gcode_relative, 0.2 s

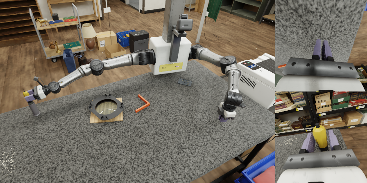R 248 -1077 171, 24 -97 -6, -97 -24 0, 42. L 684 105 129, -2 2 -100, 98 -17 -2, 8. Base. Camera 1247 -564 942, -74 18 -65, 23 97 0

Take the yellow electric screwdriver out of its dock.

T1 G91 G1 X0.0 Y0.0 Z0.0 A0.0 B0.0 C0.0 S32.7
T2 G91 G1 X0.0 Y0.0 Z0.0 A0.0 B0.0 C0.0 S8.9
